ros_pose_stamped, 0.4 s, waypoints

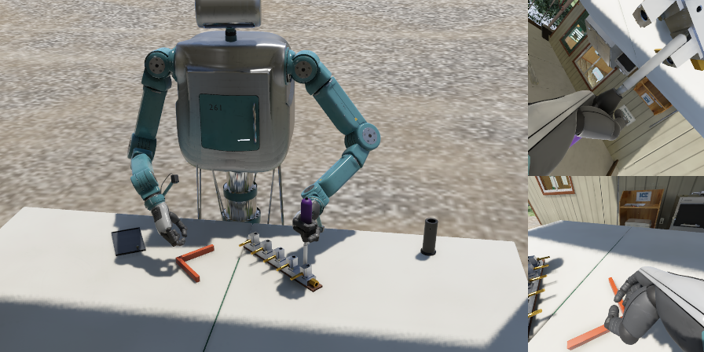R 437 -82 837, -19 62 -76, 98 6 -19, 1, tips 17 35 106, 18 59 108, 6 43 74. L 529 331 941, 81 59 1, -58 80 -12, 0, tips 35 -64 103, 20 -37 68, 5 -37 67. Base. Camera 2022 437 1841, -89 -15 -43, -16 99 -2
right_pose: {position: {x: 0.4374, y: -0.0821, z: 0.8365}, orientation: {x: -0.667, y: -0.662, z: -0.162, w: 0.303}}
right_gripper: {position: 0.0013}
right_thumb: {thumb_x: 0.0175, thumb_y: 0.0348, thumb_z: 0.1060}
right_index: {index_x: 0.0182, index_y: 0.0592, index_z: 0.1077}
right_middle: {middle_x: 0.0058, middle_y: 0.0430, middle_z: 0.0743}
left_pose: {position: {x: 0.5293, y: 0.3313, z: 0.9411}, orientation: {x: -0.258, y: 0.654, z: 0.180, w: 0.688}}
left_gripper: {position: 0.0000}
left_thumb: {thumb_x: 0.0352, thumb_y: -0.0636, thumb_z: 0.1031}
left_index: {index_x: 0.0198, index_y: -0.0370, index_z: 0.0683}
left_middle: {middle_x: 0.0053, middle_y: -0.0371, middle_z: 0.0668}
base: {forward: 0.0000, left: 0.0000, turn_left: 0.000}

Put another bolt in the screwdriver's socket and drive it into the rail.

right_pose: {position: {x: 0.4375, y: -0.0821, z: 0.8364}, orientation: {x: -0.666, y: -0.663, z: -0.161, w: 0.303}}
right_gripper: {position: 0.0016}
right_thumb: {thumb_x: 0.0171, thumb_y: 0.0352, thumb_z: 0.1060}
right_index: {index_x: 0.0179, index_y: 0.0592, index_z: 0.1077}
right_middle: {middle_x: 0.0057, middle_y: 0.0431, middle_z: 0.0745}
left_pose: {position: {x: 0.5287, y: 0.3343, z: 0.9408}, orientation: {x: -0.259, y: 0.654, z: 0.180, w: 0.688}}
left_thumb: {thumb_x: 0.0344, thumb_y: -0.0656, thumb_z: 0.1020}
left_index: {index_x: 0.0213, index_y: -0.0453, index_z: 0.0578}
left_middle: {middle_x: 0.0058, middle_y: -0.0472, middle_z: 0.0560}
